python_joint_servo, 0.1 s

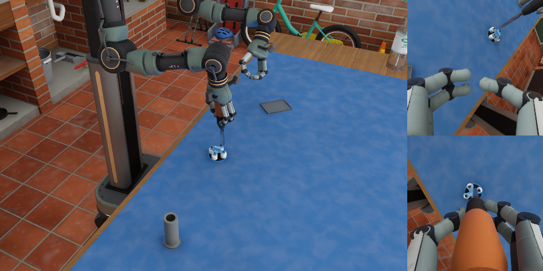R joints 6 15 98 27 -102 34, 455 -272 189, 2 20 -98, 87 -49 -8, 21, tips 0 -19 145, 12 20 146, -12 18 146. L joints 12 -5 78 37 -92 49, 474 39 172, -5 -67 -74, -66 -53 53, 11, tips 0 15 129, 12 -14 131, -12 -13 131. Torso joints 888. Base. Camera 752 -1278 924, -26 75 -61, 94 34 1
right.servo_j([0.109, 0.259, 1.706, 0.468, -1.774, 0.602])
right.gripper.move(0.021)
right.move_thumb(0.000, -0.019, 0.145)
right.move_index(0.012, 0.020, 0.146)
right.move_middle(-0.012, 0.018, 0.146)
left.servo_j([0.217, -0.093, 1.361, 0.652, -1.613, 0.863])
left.gripper.move(0.011)
left.move_thumb(0.000, 0.015, 0.129)
left.move_index(0.012, -0.014, 0.131)
left.move_middle(-0.012, -0.013, 0.131)
torso.move(0.888)
base.move(0.000, 0.000, 0.000)

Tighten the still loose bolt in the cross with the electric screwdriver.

right.servo_j([0.094, 0.011, 1.785, 0.046, -1.860, 0.534])
right.gripper.move(0.006)
right.move_thumb(0.000, 0.004, 0.134)
right.move_index(0.012, -0.001, 0.137)
right.move_middle(-0.012, 0.002, 0.141)
left.servo_j([0.216, -0.093, 1.362, 0.651, -1.612, 0.863])
